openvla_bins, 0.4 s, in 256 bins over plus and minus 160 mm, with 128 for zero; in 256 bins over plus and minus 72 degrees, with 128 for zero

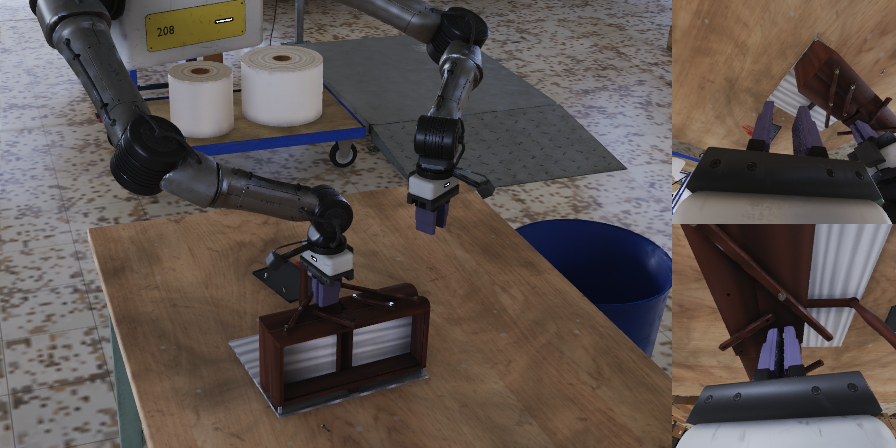R -18 130 1891, -2 89 46, -57 -39 73, 6. L 177 -3 1945, -2 88 47, -62 35 -70, 26. Base. Camera 1174, 2 -89 -46

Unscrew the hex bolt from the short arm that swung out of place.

128 128 128 130 47 86 0 128 128 128 128 128 128 70 128 128 128
